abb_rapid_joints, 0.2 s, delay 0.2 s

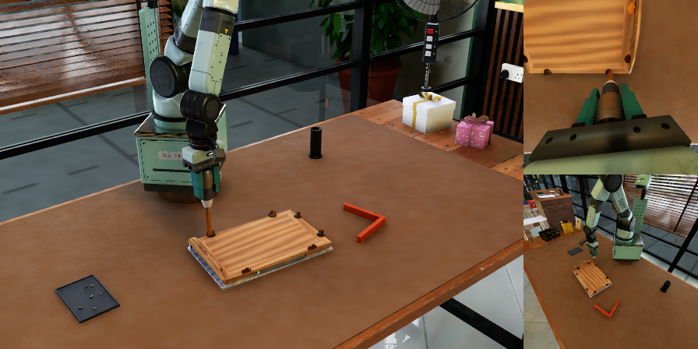R joints 30 31 -39 141 -125 -24 -77, 133 -298 164, 0 1 -100, -65 -76 -1, 37. Camera 485 -1601 875, -14 88 -45, 99 15 -2
MoveAbsJ [30.0,31.4,-38.5,141.2,-124.8,-23.6,-76.7], vmax, fine, tool0;
g_MoveTo 37.2;

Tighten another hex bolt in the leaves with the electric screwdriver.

MoveAbsJ [30.2,31.5,-38.3,141.3,-124.5,-23.4,-76.9], vmax, fine, tool0;
g_MoveTo 0.1;
